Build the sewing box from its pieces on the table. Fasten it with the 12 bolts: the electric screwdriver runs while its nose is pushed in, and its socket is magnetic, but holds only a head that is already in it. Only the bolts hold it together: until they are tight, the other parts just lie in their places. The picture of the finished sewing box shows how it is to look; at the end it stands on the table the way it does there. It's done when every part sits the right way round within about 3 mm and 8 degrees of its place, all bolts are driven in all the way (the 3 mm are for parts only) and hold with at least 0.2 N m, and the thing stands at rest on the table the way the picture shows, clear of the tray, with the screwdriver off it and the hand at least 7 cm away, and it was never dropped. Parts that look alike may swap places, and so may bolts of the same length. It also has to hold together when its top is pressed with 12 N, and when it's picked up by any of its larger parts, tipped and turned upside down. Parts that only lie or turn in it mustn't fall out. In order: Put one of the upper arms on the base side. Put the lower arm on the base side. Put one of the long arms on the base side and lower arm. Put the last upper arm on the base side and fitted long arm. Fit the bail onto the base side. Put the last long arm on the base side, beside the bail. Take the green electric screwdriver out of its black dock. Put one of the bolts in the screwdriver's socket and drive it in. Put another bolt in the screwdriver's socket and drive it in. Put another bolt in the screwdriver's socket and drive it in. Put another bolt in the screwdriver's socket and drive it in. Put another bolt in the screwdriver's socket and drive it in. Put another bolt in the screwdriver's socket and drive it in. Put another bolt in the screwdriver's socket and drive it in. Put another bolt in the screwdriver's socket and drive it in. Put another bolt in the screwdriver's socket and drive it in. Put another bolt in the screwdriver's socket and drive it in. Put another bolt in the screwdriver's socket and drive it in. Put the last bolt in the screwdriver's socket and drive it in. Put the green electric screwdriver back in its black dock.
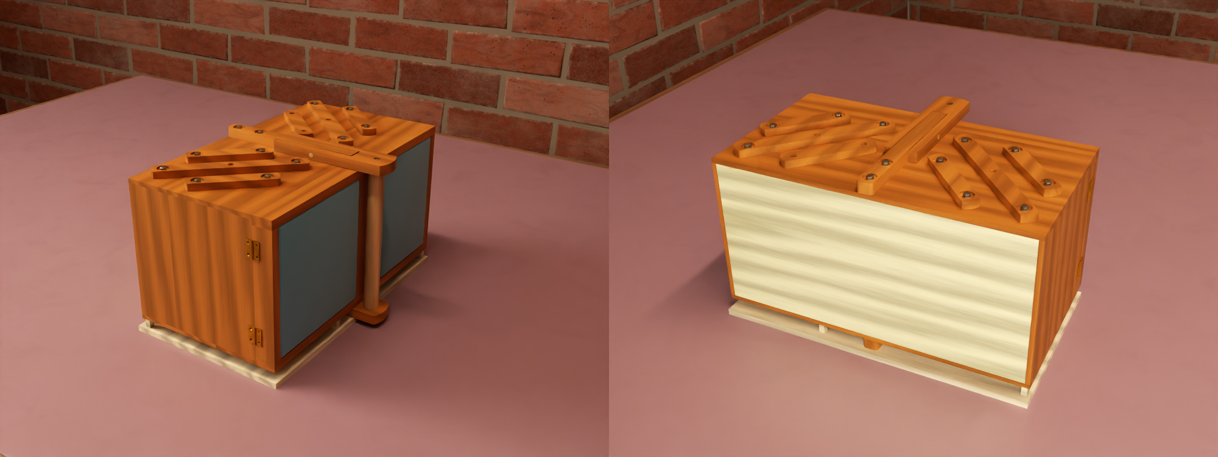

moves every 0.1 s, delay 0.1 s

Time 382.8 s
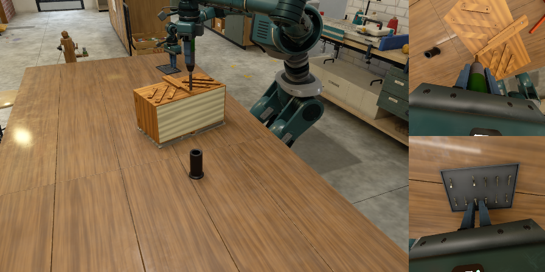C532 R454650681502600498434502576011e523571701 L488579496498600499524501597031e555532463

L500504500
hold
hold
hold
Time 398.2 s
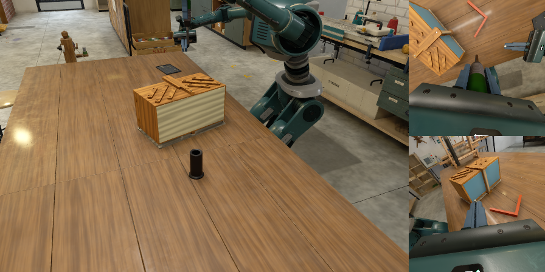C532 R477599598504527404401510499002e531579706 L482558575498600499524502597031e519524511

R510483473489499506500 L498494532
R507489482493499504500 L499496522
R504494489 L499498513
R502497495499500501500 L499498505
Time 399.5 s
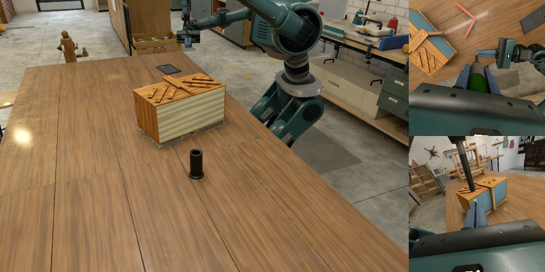C532 R481591587504513401400501496002e529585702 L481556588498600499524502597031e518522526

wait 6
L501502500
L501505501
L500509500
L500511500
L501510500
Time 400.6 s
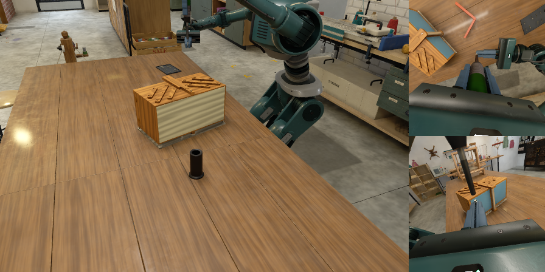C532 R481591587504513401400501496002e529585702 L481558588497600499524502597031e517523526

L501506500
L500504500
L500504500
L500505500
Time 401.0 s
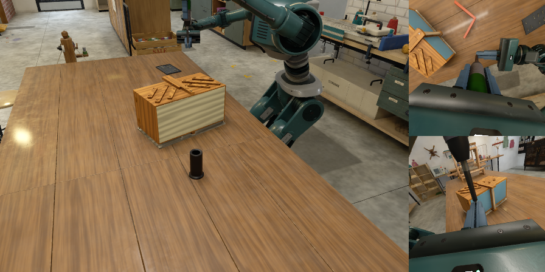C532 R481592587504514401400501496002e529585702 L481562588498600499524501597031e516524525

L500506499
L500505499
hold
L500504500
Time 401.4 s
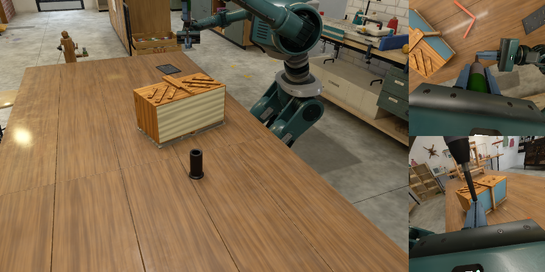C532 R481592587504514401400501496001e529584702 L481563588497600499524501597031e516525524

hold
L500503501
hold
L500501501
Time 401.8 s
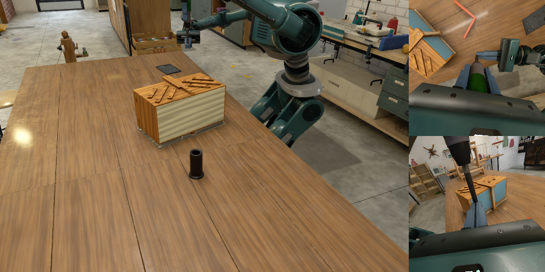C532 R481592587504514401400501496002e529584702 L481563588498600499524501597031e516525524

L500498500
L500498500
hold
hold
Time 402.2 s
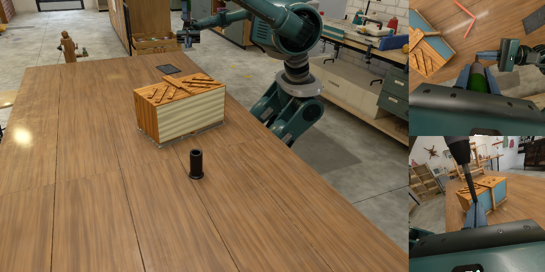C532 R481592587504514401400501496002e529584702 L481562588498600499524502597031e516524525

hold
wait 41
R500500500500500500514
R500500500500500500506
R500500500500500500506
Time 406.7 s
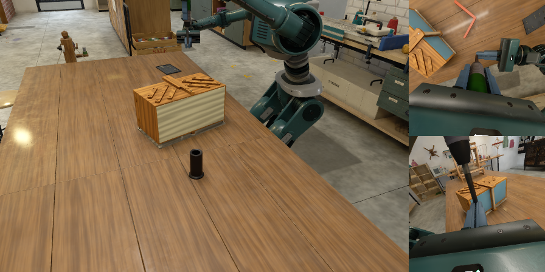C532 R481592587504514401400501496010e529584702 L481563588497600499524502597031e516524525

R500501500 L500497500
R500503500 L500494500
R501505500 L501487500
R501506502 L501481500
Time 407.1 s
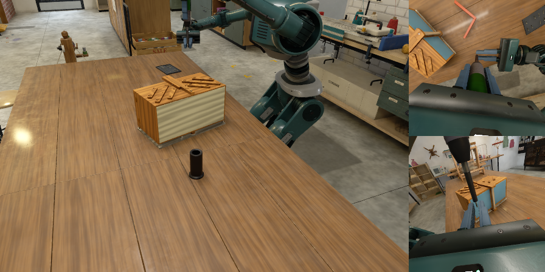C532 R481592587504514401400501496011e529585702 L481562588498600499524502597031e516524525

R500504506 L501479497
R499501512 L501481491
R498501521 L501489481
R497503530500500500503 L501499472
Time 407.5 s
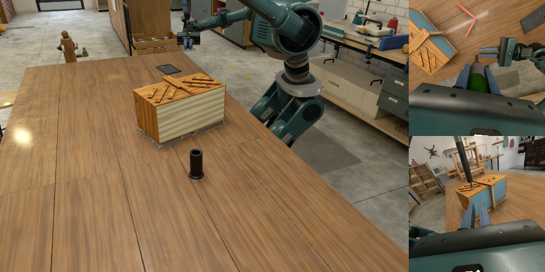C532 R480594591504514401400501496011e532584704 L481553585497600499524502597031e518521523

R495507532502500499500 L501505465
R492511528504500497496 L501507462
R487517529510502493500 L501507461
R482523535516503489500 L501507460
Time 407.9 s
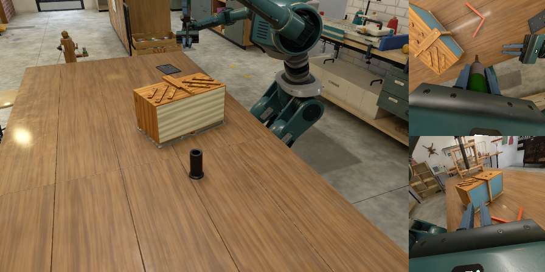C532 R478597603504517401400503497011e536583707 L482555572497600499524501597031e519522511

R480527539521504486500 L502506461e513499466
R479529540524506485500 L502506462e517495469
R479528541527509484500 L501505462
R480528542528511484500 L500505460
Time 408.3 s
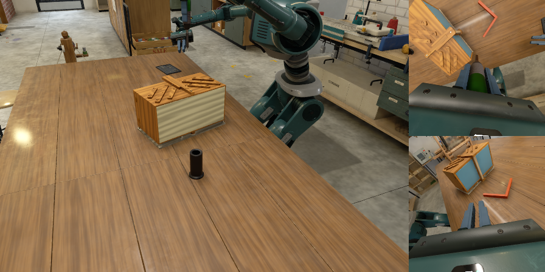C532 R470609619504544410403522507010e535577708 L483558555497600499524501597031e525523496

R481528542529513485500 L499505460
R481528542529514486500 L500504462
R480527542529516488500 L500505462
R479527542529517490500e483491490 L500507462
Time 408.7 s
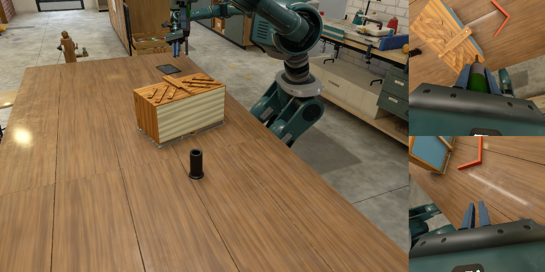C532 R461622639503576436414535537010e530573706 L483561538497600499524501597031e530527484

R479526543528517492500 L501507461e517508478
R478524544527517494500 L501506461
R478524544525516496500 L502505462
R479525543522515498500 L502507462
